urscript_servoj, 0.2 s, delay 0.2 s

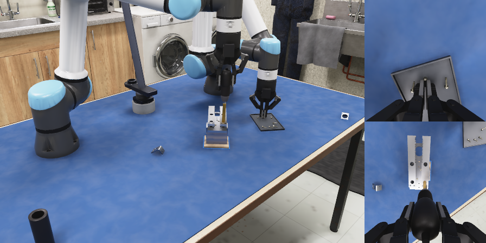R joints 35 12 90 102 91 -100, 453 18 252, 0 -1 -100, 71 71 0, 35. L joints -4 2 142 145 90 -57, 413 309 28, 1 0 -100, 80 60 0, 2. Camera 1119 -760 592, -68 59 -44, 66 75 -1
servoj([0.6134, 0.2172, 1.5738, 1.7868, 1.5802, -1.7437]) # right
rq_move(152) # right
servoj([-0.0677, 0.0380, 2.4865, 2.5292, 1.5687, -0.9949]) # left
rq_move(249) # left

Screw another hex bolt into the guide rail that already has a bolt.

servoj([0.6135, 0.2166, 1.5871, 1.8044, 1.5802, -1.7431]) # right
rq_move(181) # right
servoj([-0.0669, 0.0119, 2.4766, 2.4932, 1.5684, -0.9941]) # left
rq_move(252) # left
